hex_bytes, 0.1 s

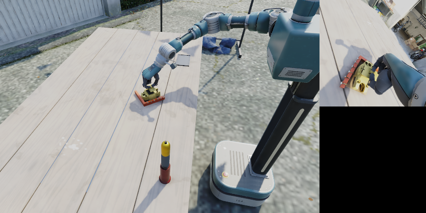R -58 715 913, -4 100 -1, -89 -4 -46, 0, tips 18 35 106, 19 54 108, 6 44 67, -10 41 59, -21 41 53. Base. Camera 1538, 0 69 73, 100 1 0

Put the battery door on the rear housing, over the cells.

80C810828800800800FFF800800800800800800800800800800800800800800800800800800
